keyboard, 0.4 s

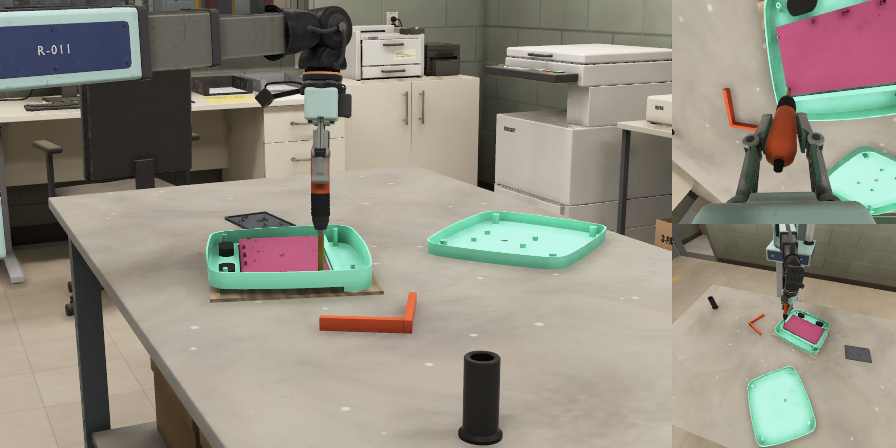R -28 285 1531, -3 98 -18, 3 18 98, 32. Base. Camera 473, 0 23 97, 100 1 0

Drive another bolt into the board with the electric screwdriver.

> d3 j1 x12
